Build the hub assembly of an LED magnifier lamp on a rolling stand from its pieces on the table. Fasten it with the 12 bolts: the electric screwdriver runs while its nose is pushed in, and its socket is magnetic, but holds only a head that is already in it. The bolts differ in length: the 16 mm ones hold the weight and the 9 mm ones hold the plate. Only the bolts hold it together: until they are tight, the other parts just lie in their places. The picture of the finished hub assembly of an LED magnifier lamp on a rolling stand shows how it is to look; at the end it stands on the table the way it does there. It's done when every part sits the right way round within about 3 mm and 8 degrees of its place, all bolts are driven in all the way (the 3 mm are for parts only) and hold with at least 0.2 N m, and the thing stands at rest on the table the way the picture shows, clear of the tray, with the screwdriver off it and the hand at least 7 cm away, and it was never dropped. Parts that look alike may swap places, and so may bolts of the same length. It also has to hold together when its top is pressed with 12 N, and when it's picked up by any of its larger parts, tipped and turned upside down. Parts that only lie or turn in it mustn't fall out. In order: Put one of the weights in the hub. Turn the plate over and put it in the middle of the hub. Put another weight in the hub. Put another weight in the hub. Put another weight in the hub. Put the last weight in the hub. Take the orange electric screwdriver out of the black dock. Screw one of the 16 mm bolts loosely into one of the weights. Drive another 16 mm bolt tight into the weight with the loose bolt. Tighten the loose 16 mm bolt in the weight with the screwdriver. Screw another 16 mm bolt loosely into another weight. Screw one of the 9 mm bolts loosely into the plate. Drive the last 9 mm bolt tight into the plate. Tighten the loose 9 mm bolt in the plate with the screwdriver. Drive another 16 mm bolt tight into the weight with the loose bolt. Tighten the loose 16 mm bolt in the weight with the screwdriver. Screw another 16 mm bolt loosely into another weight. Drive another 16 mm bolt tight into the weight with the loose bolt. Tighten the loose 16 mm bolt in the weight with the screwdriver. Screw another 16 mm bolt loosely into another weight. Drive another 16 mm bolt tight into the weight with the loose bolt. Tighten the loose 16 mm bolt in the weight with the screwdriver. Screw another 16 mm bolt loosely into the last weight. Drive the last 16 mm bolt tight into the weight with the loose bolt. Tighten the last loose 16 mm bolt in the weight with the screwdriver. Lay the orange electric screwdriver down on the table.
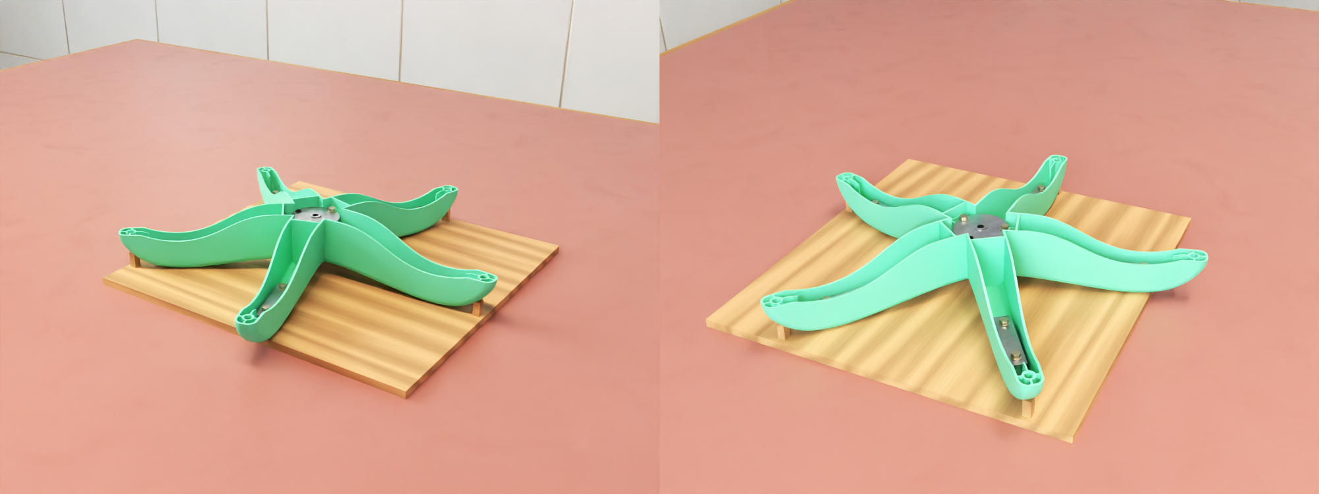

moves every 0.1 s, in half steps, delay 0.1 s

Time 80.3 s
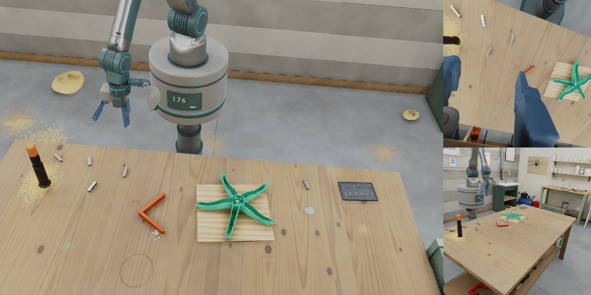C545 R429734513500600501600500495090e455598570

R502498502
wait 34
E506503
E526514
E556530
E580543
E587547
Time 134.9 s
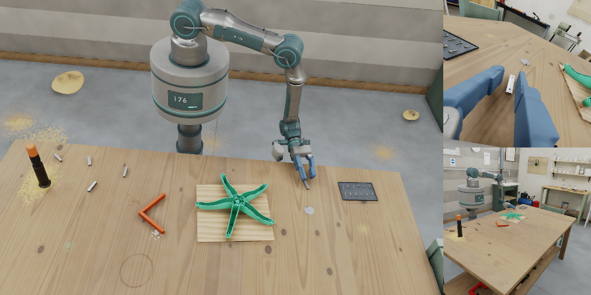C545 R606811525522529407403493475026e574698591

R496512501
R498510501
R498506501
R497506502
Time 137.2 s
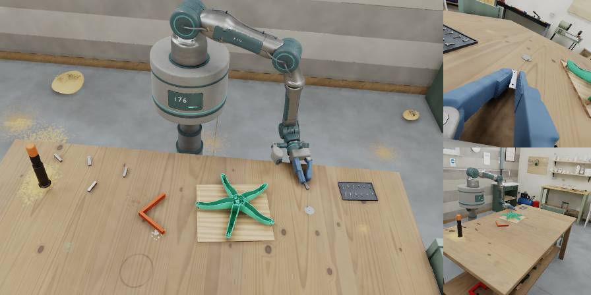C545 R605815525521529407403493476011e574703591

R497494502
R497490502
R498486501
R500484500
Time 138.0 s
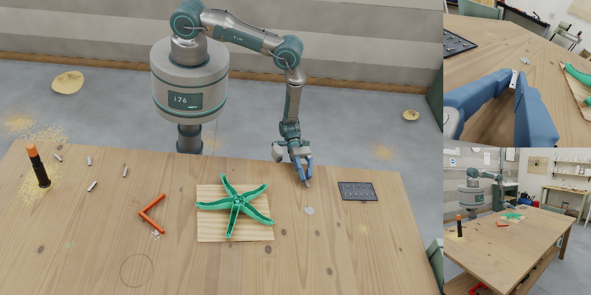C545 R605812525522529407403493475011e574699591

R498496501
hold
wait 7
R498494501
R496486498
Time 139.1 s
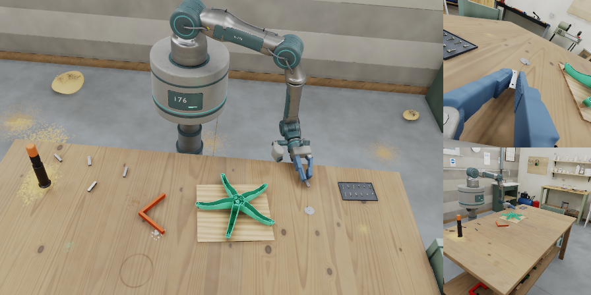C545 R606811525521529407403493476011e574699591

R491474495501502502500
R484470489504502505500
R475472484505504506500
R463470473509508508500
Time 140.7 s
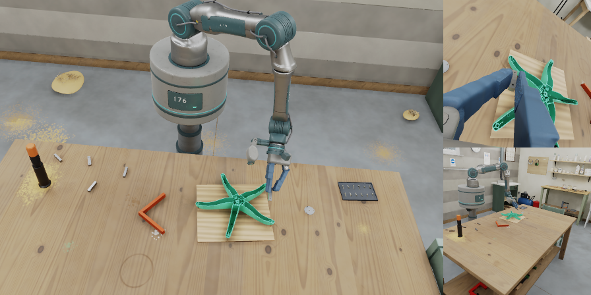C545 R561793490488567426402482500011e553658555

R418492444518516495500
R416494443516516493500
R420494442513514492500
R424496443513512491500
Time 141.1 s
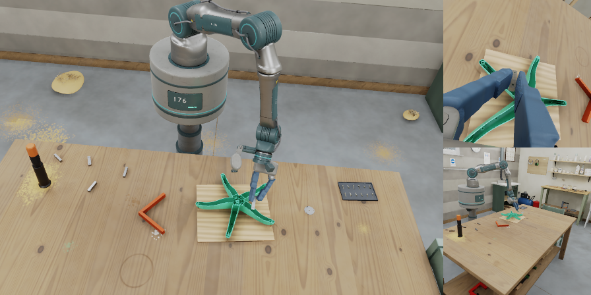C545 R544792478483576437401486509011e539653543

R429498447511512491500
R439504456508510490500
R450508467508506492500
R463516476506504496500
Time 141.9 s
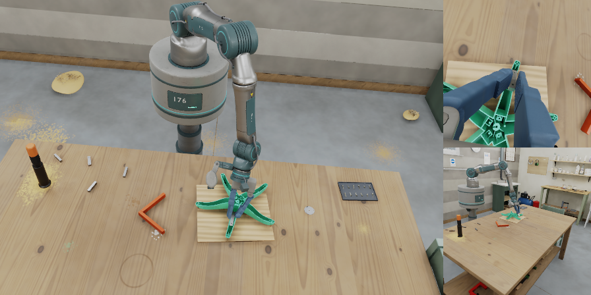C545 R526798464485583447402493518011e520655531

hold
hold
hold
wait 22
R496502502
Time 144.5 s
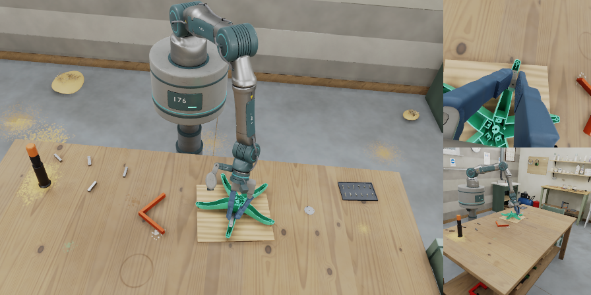C545 R526799464485583447402493517011e521657530

R496510502
R494516503498500500500
R494516503
R496516502
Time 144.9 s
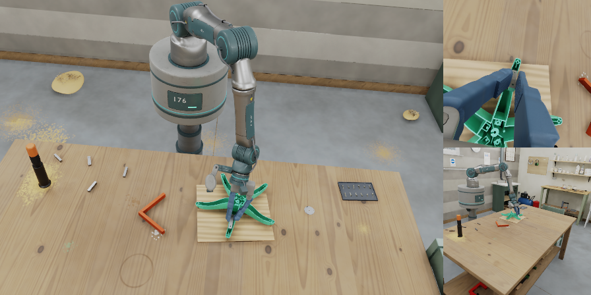C545 R526801464484583447402493518011e521659529

R498514502
R498512502
R500510502
R500506502
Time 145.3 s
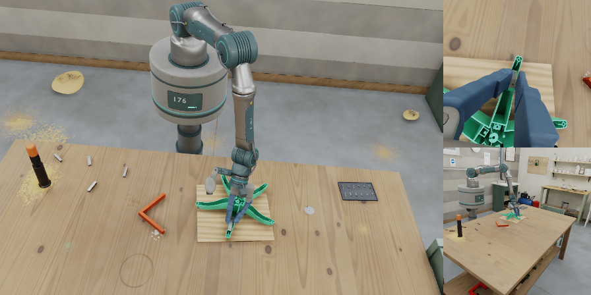C545 R526805464484583446402493518011e521662529

R498504502
R498502502
R498502504500500500508
R498500504
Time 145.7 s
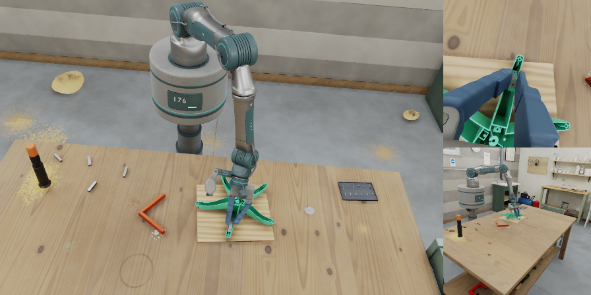C545 R526807464484583446402493517011e521664528

R498498502500500500514
R498498502500500500504
hold
hold
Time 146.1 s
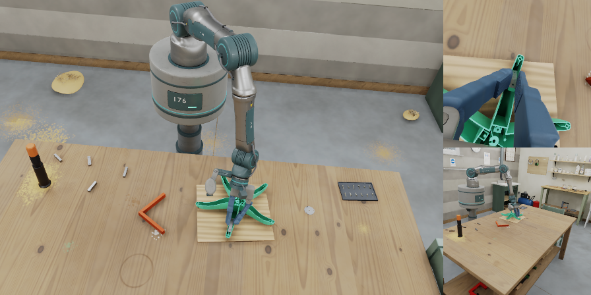C545 R526807464484583446402493517011e521664528

hold
R498492502
R498486504500500498512
R499476506
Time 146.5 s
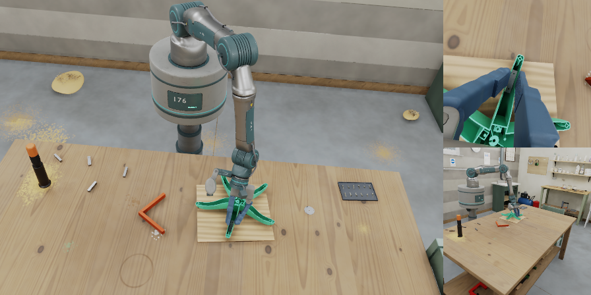C545 R526807464484583446402493517015e521664528

R499468510
R501464512
R502466516
R501476514
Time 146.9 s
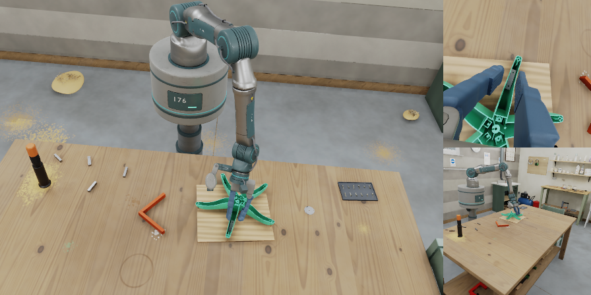C545 R526801466485583446402493517027e521658530

R501488508
hold
hold
hold
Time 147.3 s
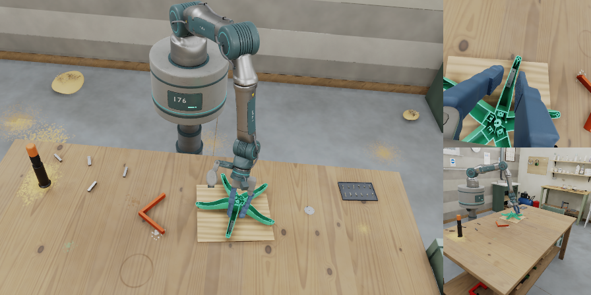C545 R527799467485583446402493518027e522656531

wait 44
R498494504
R502484504498506498500
R507476505497512494530
R515480506497520490500
R519488507496526487500
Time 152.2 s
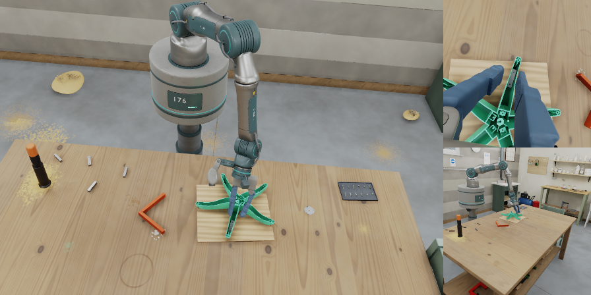C545 R527797467484583446402494520027e522654532

R524496507493530485500
R525500507493532483500
R525502507492532482500
R523500506492534481500
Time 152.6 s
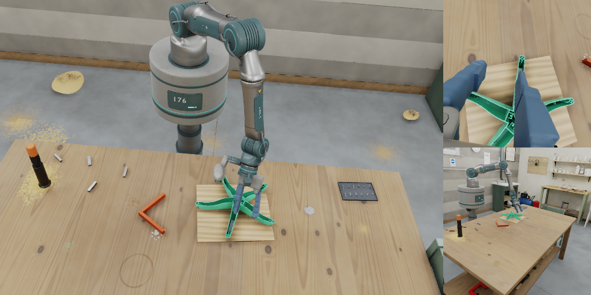C545 R533796468482582446409506541056e526654534

R524502508492534481500
R526502507493532482500
R525502509492532483500
R528500508491532482500
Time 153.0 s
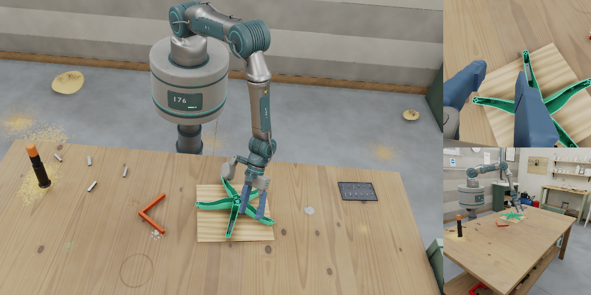C545 R538797469479582447423520561057e531656536

R526502508491532481500
R525500508492532482500
R524500509493532481500
R524500509492532482500
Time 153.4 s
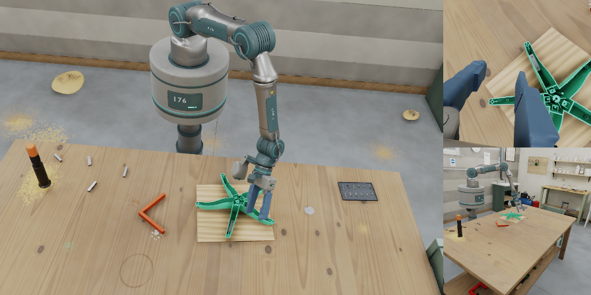C545 R544797470478581446440532573057e535658538

R525500507492532483500
R525500507494532482500
R525500508493532481500
R525500510491532481500
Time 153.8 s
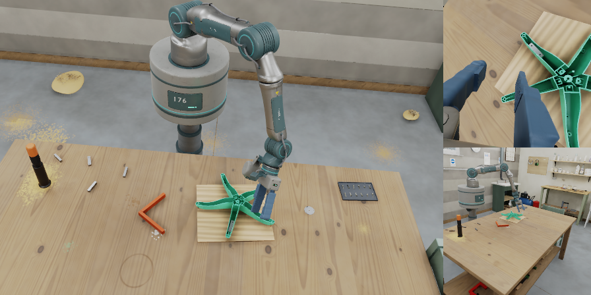C545 R550798472475582448467543584057e538660540

R524500508492534482500
R523500508493534480500
R523500507493532481500
R524500507494532481500
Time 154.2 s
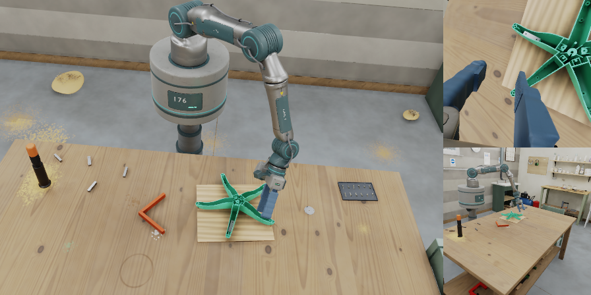C545 R555799473474582450494551586057e541663542

R524500506493532481500
R523500507494532481500
R523498508492532481500
R522498509494532483500
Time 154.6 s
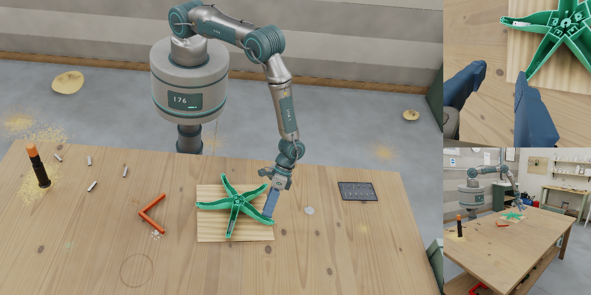C545 R560799474473584452521554582057e544665543

R523500508495532482500
R523500507496532482500
R525500507493534480500
R525502508493534482500
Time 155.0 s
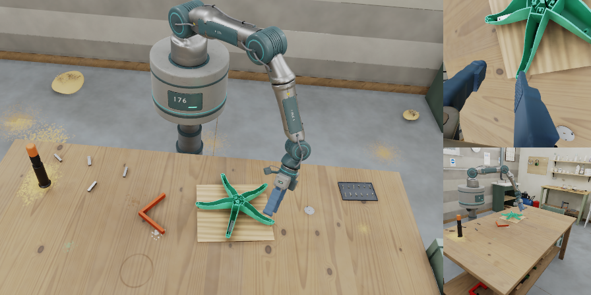C545 R566800475473585455546553571057e546667545

R524502508495532483500
R523502508496532482500
R522500508496534480500
R524502508495534481500
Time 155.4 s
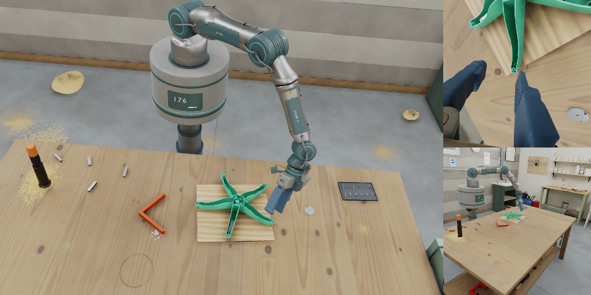C545 R571801476473587458568548555057e547669546

R524500507495532482500
R524500507497532482500
R525500508498534483500
R525500509496534483500
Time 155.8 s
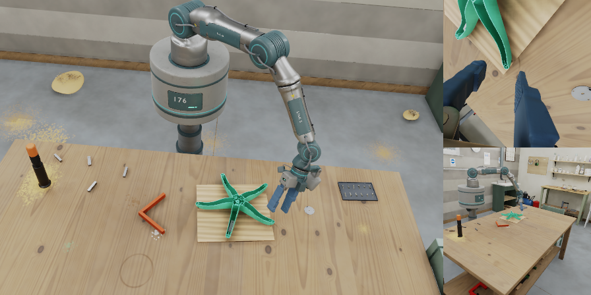C545 R576802477475589462585539535057e548671546

R524500509498534482500
R522502509499534483500
R523502509498534483500
R523502510499532482500
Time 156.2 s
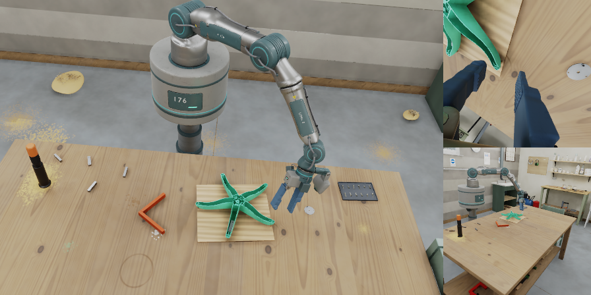C545 R581802479477591466594530515057e549674547

R523500508500534482500
R524500507500534482500
R524500509499534484500
R525500509500534484500
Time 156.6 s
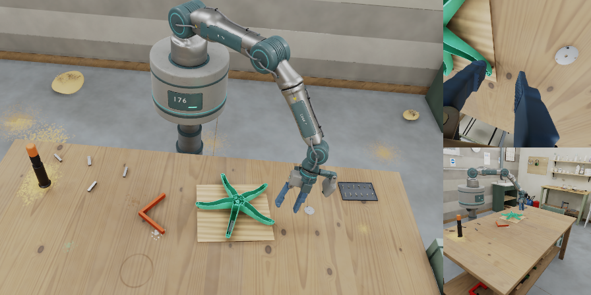C545 R586803480480593470598518490057e550677547

R524502510501534484500
R525502508502534483500
R523500507501534483500
R524500508502534484500
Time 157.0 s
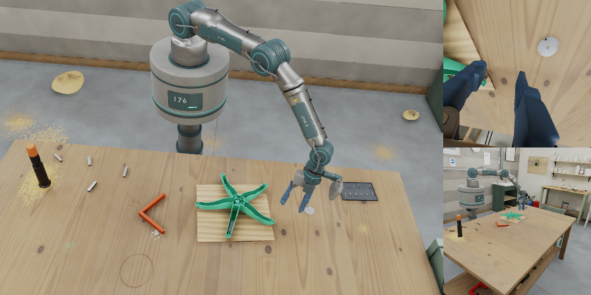C545 R592804481484596475594507466057e550679547

R526500508503534483500
R525500509505534484500
R525498510505534485500
R527500510504536485500
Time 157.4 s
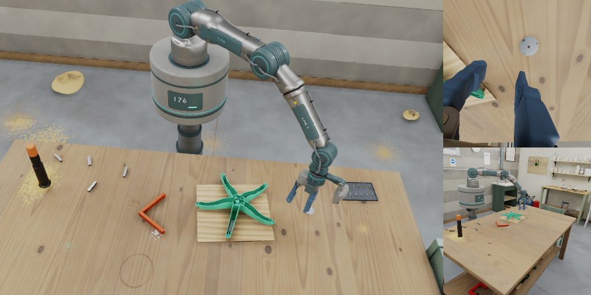C545 R598805483490598481581497441057e550682547

R526502510504536483500
R525500509505534485500
R523500508505532486500
R522504508506530487500
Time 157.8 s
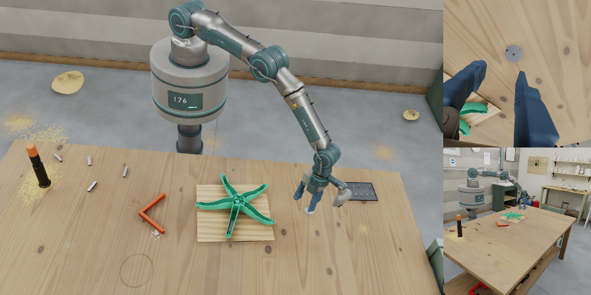C545 R604806484496599486563491423057e550686547

R520510507507526488500
R516512508505522492500
R510518506504516493500
R506520506503510495500
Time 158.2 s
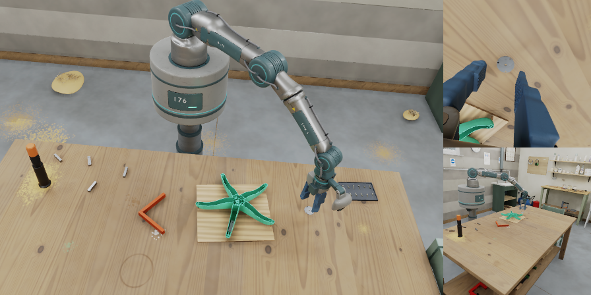C545 R608808485502600491546491411057e550691547

R500512504
R498502504
hold
hold
